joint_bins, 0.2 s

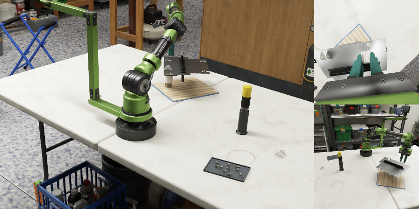R joints 0 55 57 55 -77 107 60, 499 225 934, -1 0 -100, 77 64 0, 22. Camera -1131 -1054 1618, 69 58 -43, 65 -76 3

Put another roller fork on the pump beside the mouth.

126 133 126 124 128 125 129 0
